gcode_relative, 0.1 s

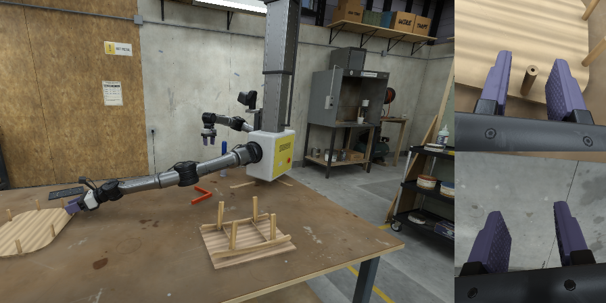R 391 164 200, 0 0 -100, 26 97 0, 44. L 403 980 48, 47 82 -31, 87 -50 1, 36. Base. Camera -615 1197 519, 61 -75 -25, -77 -64 3

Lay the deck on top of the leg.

T2 G91 G1 X1.3 Y2.1 Z-1.0
